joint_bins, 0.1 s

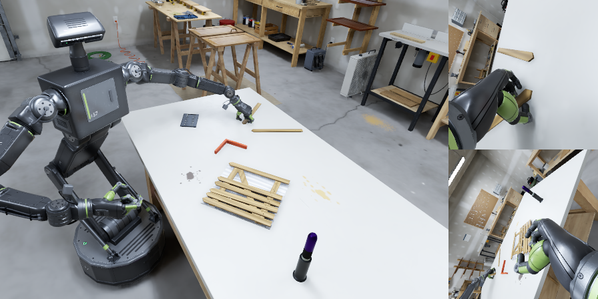R joints 22 66 -30 98 148 -34 15, 495 -228 248, 0 100 0, 98 0 -21, 25, tips 16 19 106, 16 75 107, 6 44 74, -10 40 66, -22 40 59. L joints 22 69 -29 42 94 -34 -43, 412 743 2, -4 25 -97, -99 -12 1, 23, tips 16 -21 106, 17 -73 107, 6 -43 74, -10 -40 66, -21 -39 60. Torso joints 401. Base. Camera 1095 -695 942, -40 70 -59, 85 52 4

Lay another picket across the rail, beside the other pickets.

128 128 128 128 128 128 128 66 128 128 128 128 128 128 128 128 128 128 128 128 128 128 128 129 126 128 126 128 128 126 61 128 128 128 128 128 128 128 128 128 128 128 128 128 128 128 128 128 128 128
